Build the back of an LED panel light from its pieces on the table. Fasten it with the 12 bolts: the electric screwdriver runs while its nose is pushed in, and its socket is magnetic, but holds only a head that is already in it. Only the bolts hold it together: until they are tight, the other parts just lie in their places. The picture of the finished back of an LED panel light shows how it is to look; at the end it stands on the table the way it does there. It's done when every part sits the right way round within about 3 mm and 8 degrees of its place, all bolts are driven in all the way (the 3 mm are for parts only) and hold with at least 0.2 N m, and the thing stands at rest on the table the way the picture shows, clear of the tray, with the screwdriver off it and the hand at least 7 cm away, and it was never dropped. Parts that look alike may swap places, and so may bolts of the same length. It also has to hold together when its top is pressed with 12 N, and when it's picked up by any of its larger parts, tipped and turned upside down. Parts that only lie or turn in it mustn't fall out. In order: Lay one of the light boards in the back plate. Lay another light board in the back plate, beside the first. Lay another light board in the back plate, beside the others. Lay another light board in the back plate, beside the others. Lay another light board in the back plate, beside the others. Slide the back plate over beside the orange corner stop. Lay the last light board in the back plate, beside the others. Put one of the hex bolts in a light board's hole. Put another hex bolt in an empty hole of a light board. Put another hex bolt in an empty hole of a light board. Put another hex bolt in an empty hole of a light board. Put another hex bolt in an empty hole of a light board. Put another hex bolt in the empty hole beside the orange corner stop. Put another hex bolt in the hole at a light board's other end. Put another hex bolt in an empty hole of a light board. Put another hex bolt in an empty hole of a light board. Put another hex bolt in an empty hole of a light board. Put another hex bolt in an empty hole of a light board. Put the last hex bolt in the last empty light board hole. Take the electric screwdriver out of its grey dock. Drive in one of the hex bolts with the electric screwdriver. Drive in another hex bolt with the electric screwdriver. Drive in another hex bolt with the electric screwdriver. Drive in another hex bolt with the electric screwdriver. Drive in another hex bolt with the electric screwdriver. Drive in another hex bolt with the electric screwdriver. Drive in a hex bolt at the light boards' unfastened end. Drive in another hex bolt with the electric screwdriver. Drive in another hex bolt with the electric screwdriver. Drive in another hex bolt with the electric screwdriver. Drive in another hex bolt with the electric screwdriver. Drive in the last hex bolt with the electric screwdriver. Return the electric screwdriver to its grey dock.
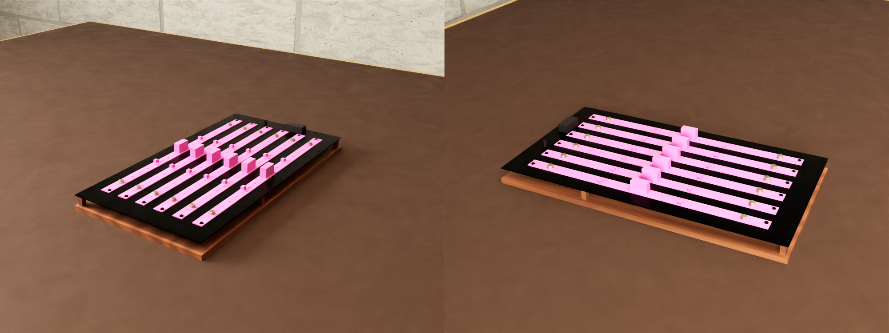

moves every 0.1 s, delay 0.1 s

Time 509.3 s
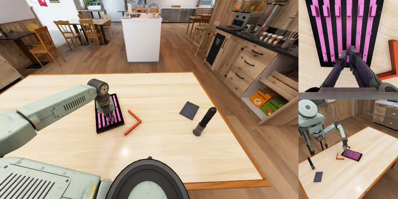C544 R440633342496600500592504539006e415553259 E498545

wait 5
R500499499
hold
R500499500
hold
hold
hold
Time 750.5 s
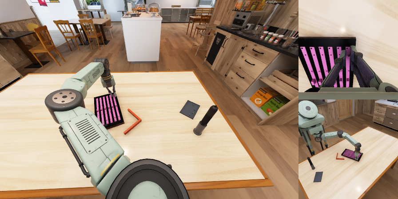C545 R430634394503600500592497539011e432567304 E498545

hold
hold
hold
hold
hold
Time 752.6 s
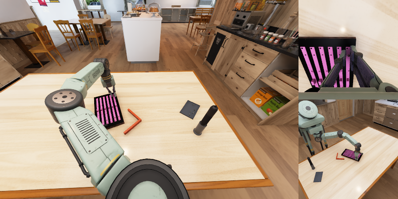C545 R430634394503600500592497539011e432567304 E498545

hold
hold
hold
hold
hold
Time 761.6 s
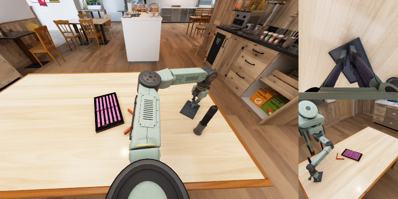C545 R582638372500600500543500410006e500568335 E498545

R493491498500496500500
R485488495500492500500
R474488491500485500500
R464488489500479500500
R459488486500475500500
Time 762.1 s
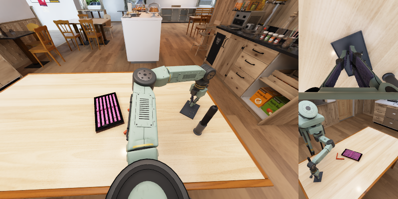C545 R575634369500600501554500416006e492564334 E498545

R456489483499474500500
R455490481499474500500
R455490481499473501500
R455491481499473501500
R454492483499473500500e457497479
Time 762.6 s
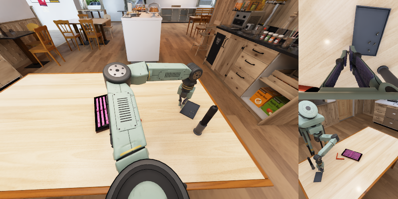C545 R550627360500600501589501454006e465553324 E498545

R455494484499473500500e457505479
R454495485499473500500
R455494485499473501500
R456493485499473501500e464501471
R456494485499473500500e463510471
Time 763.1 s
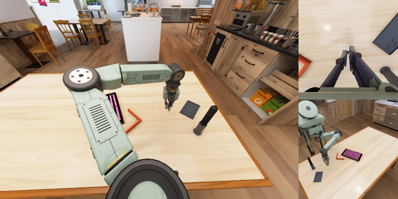C545 R526624351500600501600500503006e443553310 E498545

R454496484499473500500
R453497484499473500500
R453498484499473501500
R455499486499473501500
R455500486500473501500e478497458
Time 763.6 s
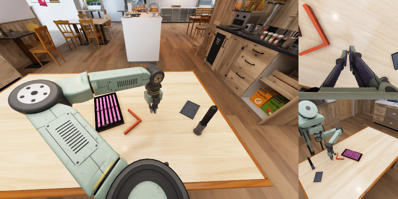C545 R501622343500600500586500551006e426552289 E498545

R456500485500473500500
R456500484499473500500e479509459
R454501485499472500500e480515459
R453503486500473500500
R453504487500473501500
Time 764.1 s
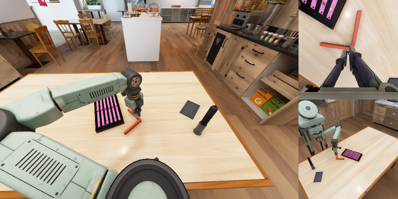C545 R477622335500600501550499587006e415556265 E498545

R455504488499473501500
R454506488499473500500e495503464
R453507488500474500500
R451507486500473501500
R453506485500474501500
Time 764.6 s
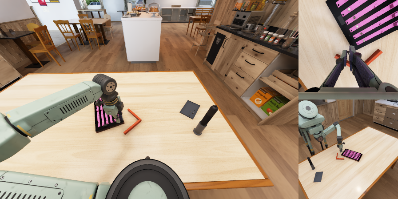C545 R451625328500600500502500600006e413556245 E498545

R453507485500473500500
R456509485500474500500
R464512487499479501500
R473513490499484501500
R483512495500490501500
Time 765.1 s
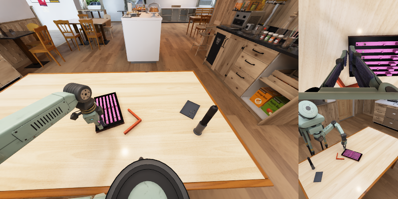C545 R429630321500600500459500591006e414557232 E498545

R492509497
R498504499500499500500
hold
hold
hold
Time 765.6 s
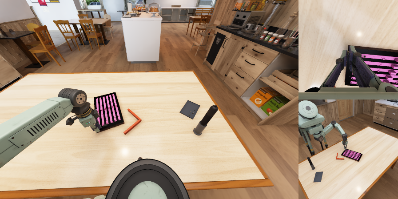C545 R426633320500600500453500588006e413558231 E498545

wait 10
R500501499
R499502499
R499503500
R498502501
R498501501e498505501
R499501501
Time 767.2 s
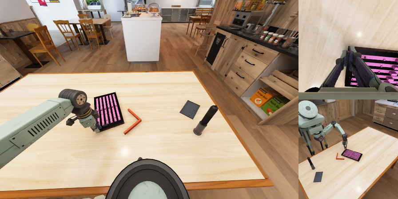C545 R425634320500600500453500588006e413559231 E498545

hold
R500502501
hold
R500500500
hold
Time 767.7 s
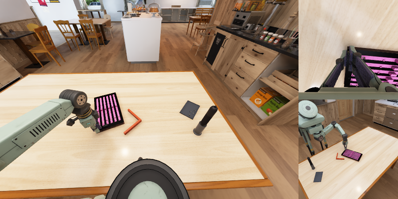C545 R425635320500600500453500588006e413561232 E498545

hold
hold
hold
hold
hold
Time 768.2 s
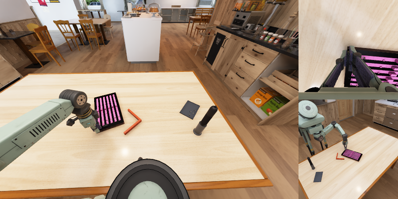C545 R425635320500600500453500588006e413561232 E498545

hold
hold
hold
R500500501500500500504
hold
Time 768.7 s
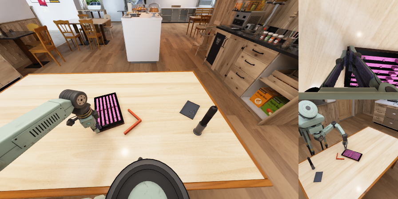C545 R425635320500600500453500588006e413561232 E498545

hold
hold
R500500500
R500498500500501500500
R500496500500503500505
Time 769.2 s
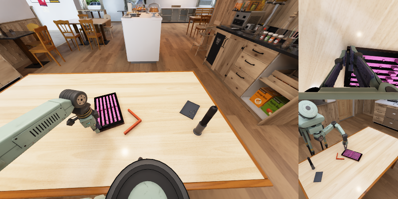C545 R425635320500600500453500588010e413560232 E498545

R500494500500509500500
R499494501500518500500
R498496501500531500500
R498498501500541500500
R499499502500547500500
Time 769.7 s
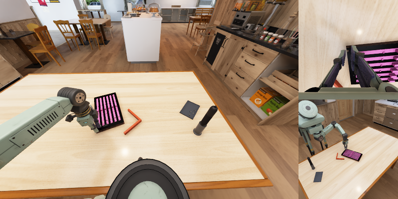C545 R425632320500600500487500599015e413562232 E498545

R499499503500549500500
R499500502500549500500
R499500501500549500500
R500500502500550500500e498512501
R501500502500549500500
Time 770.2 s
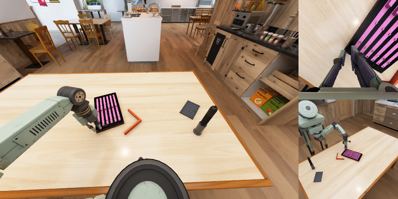C545 R424632321500600500570500571015e412567232 E498545

R501500501500549500500
R501499500500548500500
R502500499500550500500
R502501498500550500500
R501500498500549500500
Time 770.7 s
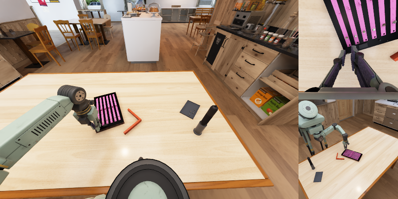C545 R425631321500600500599500487015e411570232 E498545

R500500498500548500500
R500500498501548499500
R500500497502545498500
R499500497504537494500
R499501498507526489500
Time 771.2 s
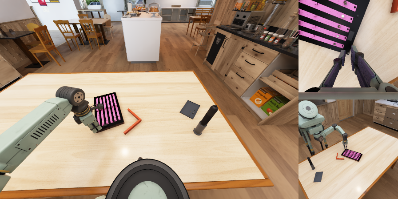C545 R425631320501600501560500420015e411573230 E498545

R498501499510514482500
R498501499511505477500
R497502499511501474500
R496502500511500473500
R496503500511500473500
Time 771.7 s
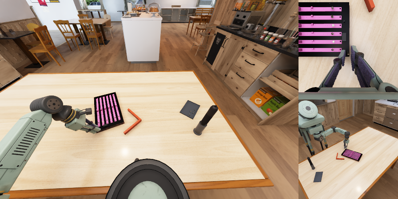C545 R424632319541590517538500408015e414594221 E498545

R497503499511500474500
R497503498511500474500
R497504498512500473500
R498504498511500475500
R498503499510500477500
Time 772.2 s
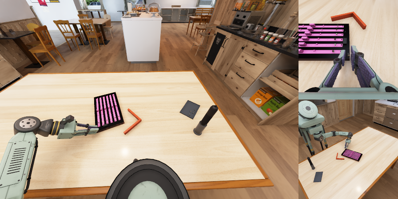C545 R422633319575558531538501408015e418611220 E498545

R499502499507500484500
R500502500504500489500
R500500500502500494500
hold
hold
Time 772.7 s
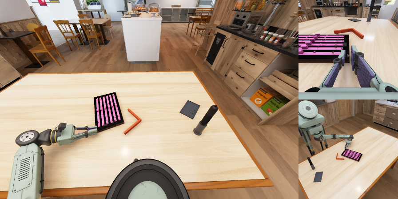C545 R421634318588530537539501408015e422622223 E498545

hold
hold
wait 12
R501501500500499500496
R501502501500496500500
R501502501501493500500
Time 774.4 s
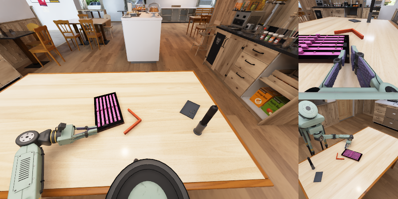C545 R422634318587531538540501408011e422623222 E498545

R501501501501491500500
R501501501500492500500
R501501500500496500500
hold
hold
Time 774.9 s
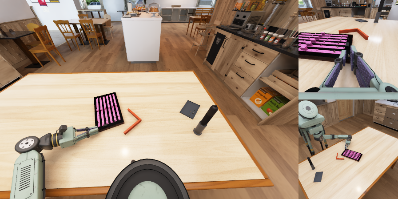C545 R422635319582531548550502414011e426625217 E498545

R500500500500500500496
hold
hold
hold
hold
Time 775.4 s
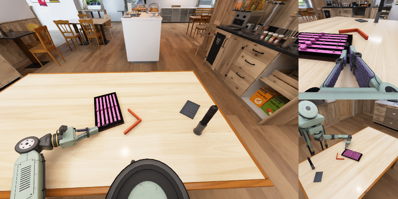C545 R422635319582531548550501413006e426626217 E498545

R500500500500500500497
hold
hold
hold
hold
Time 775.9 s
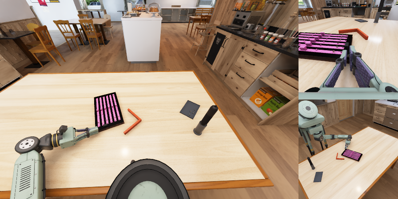C545 R422635319582531548550501413006e426625217 E498545

hold
hold
hold
hold
hold
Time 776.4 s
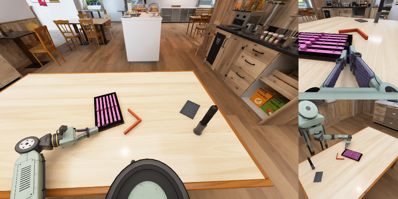C545 R422635319582531548550501413006e426625217 E498545

hold
R500500501500500501500
R500498501499500503500
R501496501496500506500
R501492500493501511500
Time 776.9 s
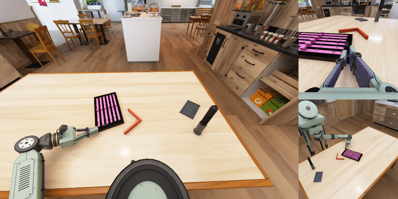C545 R423634319581535547550501413006e425623216 E498545

R502489501490501517500
R503487504487499521500
R505486510485496523500
R504487521486489521500
R503490531487481518500
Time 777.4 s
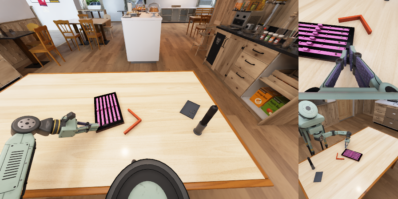C545 R424628324558572539556500417006e417602216 E498545

R502492540489476514500
R502493546490473511500
R501494547489471509500
R500496547489471508500
R499497548488471507500
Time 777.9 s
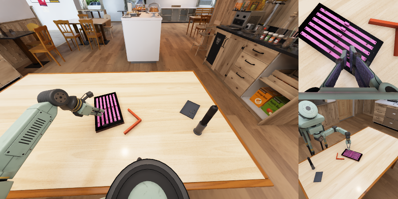C545 R425624345524588540585500448006e411584228 E498545

R499499550487471506500
R499503549486471505500
R499507548486471503500
R499509549486471501500
R499510548486471500500
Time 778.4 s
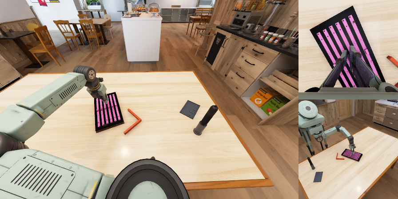C545 R425626374498598519600501503006e415564273 E498545

R498511545487474499500
R498511539489477499500
R499511526492484499500
R500508514496491499500
R499505505498496499500
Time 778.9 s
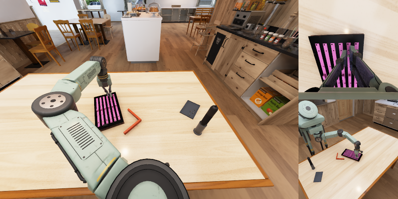C545 R425630391497600500593502537006e429567301 E498545

hold
hold
R500500499501500501500
hold
R500500500500500500500
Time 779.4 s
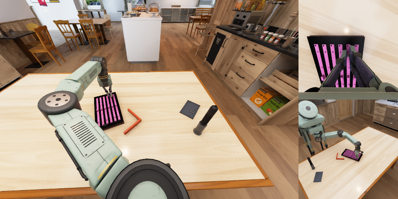C545 R425631391497600500592503538006e429567301 E498545

hold
R500501500
hold
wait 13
R500502500
R499504501
